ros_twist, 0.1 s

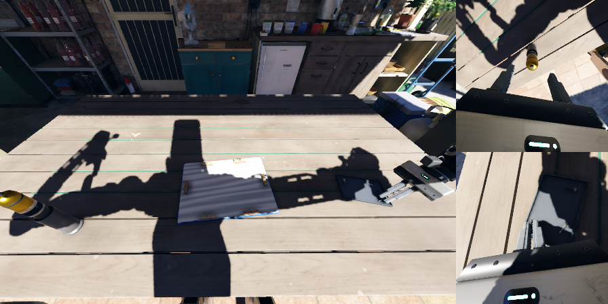R 356 -509 19, -21 62 -75, 95 32 0, 6. L 257 461 241, 0 0 -100, -69 -72 0, 68. Base. Head 1 47. Camera 119 1 481, 68 1 -73, 2 -100 0

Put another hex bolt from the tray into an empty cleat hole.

right_twist: {linear: {x: -0.007, y: -0.002, z: 0.040}, angular: {x: 0.00, y: 0.00, z: 0.00}}
right_gripper: {position: 0.000}
left_twist: {linear: {x: 0.000, y: 0.000, z: 0.000}, angular: {x: 0.00, y: 0.00, z: 0.00}}
left_gripper: {position: 0.068}
cmd_vel: {linear: {x: 0.000, y: 0.000}, angular: {z: 0.00}}
head: {pan: 0.00, tilt: 0.00}
